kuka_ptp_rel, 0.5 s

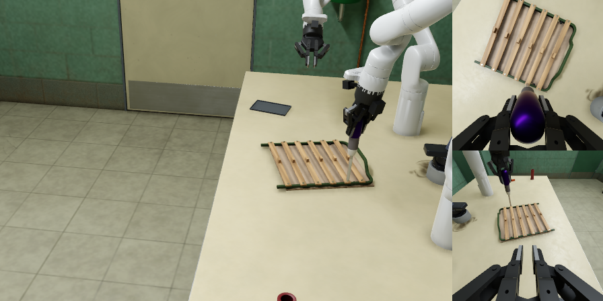R joints -65 43 -48 99 -22 73 121, 437 -338 249, 0 83 -56, 100 0 0, 15. L joints -25 17 -76 123 23 42 -11, 311 106 207, 13 -17 -98, -80 -60 0, 37. Camera 543 1535 884, 9 -87 -48, -99 -12 3

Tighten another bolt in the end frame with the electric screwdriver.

L: PTP_REL {A1 0.32, A2 -0.01, A3 0.33, A4 0.45, A5 0.18, A6 -0.51, A7 -0.26}
L: GRIP(0.0)
